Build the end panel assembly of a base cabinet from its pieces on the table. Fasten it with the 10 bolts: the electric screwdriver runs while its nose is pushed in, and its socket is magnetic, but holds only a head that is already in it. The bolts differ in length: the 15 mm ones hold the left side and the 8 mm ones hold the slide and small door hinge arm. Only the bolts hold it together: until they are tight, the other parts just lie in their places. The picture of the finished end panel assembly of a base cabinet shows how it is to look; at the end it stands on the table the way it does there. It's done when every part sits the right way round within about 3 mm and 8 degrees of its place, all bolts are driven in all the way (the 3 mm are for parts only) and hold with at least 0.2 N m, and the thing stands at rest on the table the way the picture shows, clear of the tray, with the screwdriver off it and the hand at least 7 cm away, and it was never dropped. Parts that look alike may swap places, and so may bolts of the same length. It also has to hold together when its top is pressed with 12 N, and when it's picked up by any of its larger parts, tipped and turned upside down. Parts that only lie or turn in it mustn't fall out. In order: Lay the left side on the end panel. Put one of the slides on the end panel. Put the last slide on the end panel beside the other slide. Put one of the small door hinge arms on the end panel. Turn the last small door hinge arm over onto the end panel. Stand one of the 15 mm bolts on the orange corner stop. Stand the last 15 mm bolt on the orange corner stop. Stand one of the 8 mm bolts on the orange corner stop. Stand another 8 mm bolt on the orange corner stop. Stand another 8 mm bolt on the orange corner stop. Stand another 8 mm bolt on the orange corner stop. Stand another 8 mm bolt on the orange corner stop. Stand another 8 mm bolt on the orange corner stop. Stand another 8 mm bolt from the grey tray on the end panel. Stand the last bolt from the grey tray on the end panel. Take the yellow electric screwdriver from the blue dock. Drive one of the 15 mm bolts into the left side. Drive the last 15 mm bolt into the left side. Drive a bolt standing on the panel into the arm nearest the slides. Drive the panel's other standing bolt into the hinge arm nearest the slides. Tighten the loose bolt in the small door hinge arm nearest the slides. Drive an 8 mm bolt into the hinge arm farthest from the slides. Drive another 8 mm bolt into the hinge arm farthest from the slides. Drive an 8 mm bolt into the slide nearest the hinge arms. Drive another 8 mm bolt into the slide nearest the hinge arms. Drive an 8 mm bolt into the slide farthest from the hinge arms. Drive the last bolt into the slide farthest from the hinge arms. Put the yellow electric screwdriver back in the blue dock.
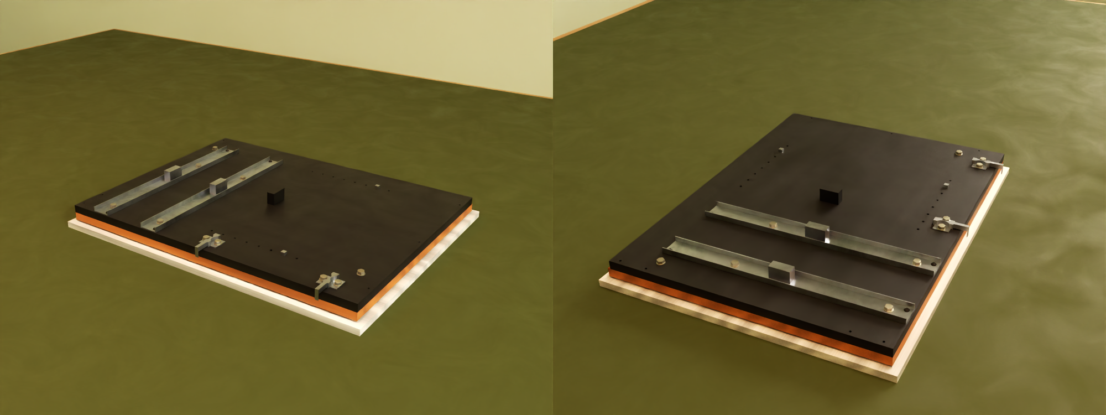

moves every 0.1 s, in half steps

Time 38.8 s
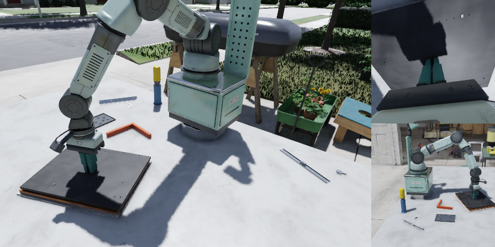C528 R427623395500600500403500524007e473499410

R494500500
R494502502502502500500
R496502500
hold
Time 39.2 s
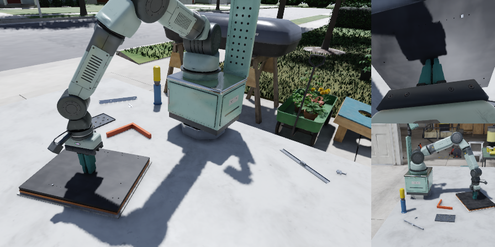C528 R425624395500600501403500525007e473500409

R498500502
R500502502
hold
R500502500
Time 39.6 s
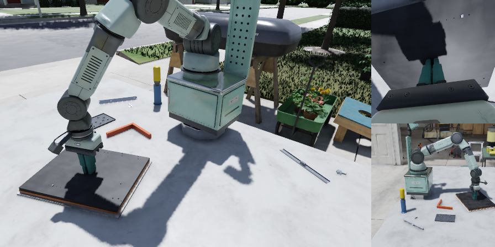C528 R425624395500600501403500525007e472501409

R500502500
R500498500
hold
hold
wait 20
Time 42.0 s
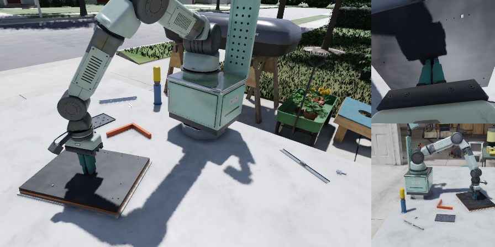C528 R425624395500600501403500525007e472501409

R500500500500500500515
hold
hold
hold
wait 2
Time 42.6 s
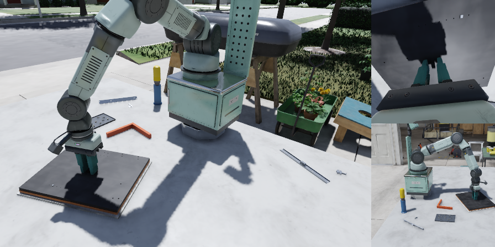C528 R425624395500600501403500525022e472501409

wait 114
R500498500
R500490500
R500480504500498500500
R497470516500494500500
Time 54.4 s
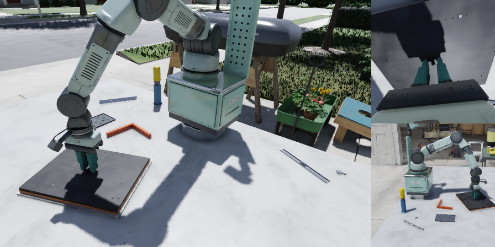C528 R426622396500600501403500524022e473499410

R495464530500490500500
R496466550500480500500
R497470570500472500504
R498476586500464500500
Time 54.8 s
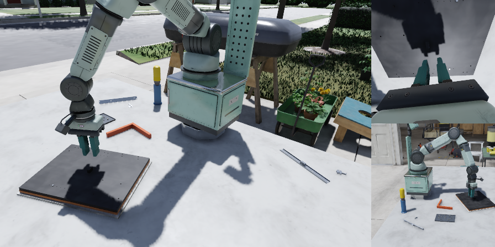C528 R425615408500600501400500507022e471490417

R496482598500460500500
R496486600500458498500
R496486602500458498500
R495488606500458500500
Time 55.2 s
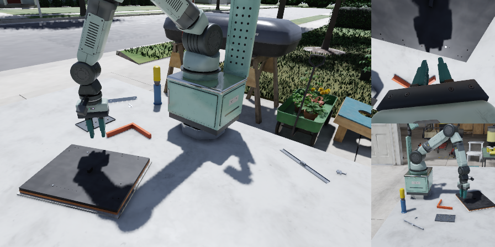C528 R424611430501600500403501476026e462481432

R493490604500458500500
R493490604502456500500
R494492600502456500500
R493494604500458500500
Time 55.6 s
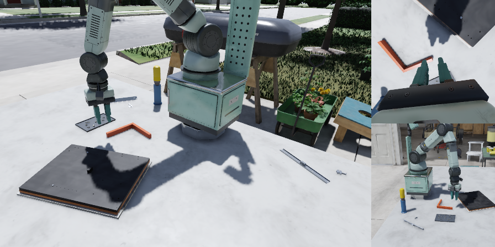C528 R422609452500600500416500446026e454476451

R493496604500458498500
R493496604500458498500
R496498602500458500500
R496504600500458500500
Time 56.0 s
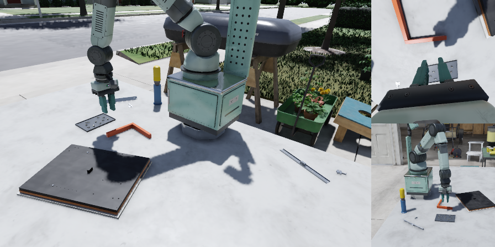C528 R422609474501600500437500422026e449473470

R494508602500456500500
R496504600500456500500
R498502600502458500500
R499506606502458500500
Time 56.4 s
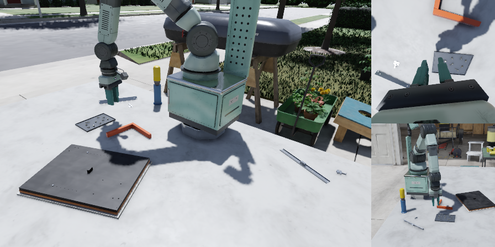C528 R421610496501600500466500406026e448474490

R499510604500458500500
R495512608500458500500
R491514606500458500500
R491516606500458500500
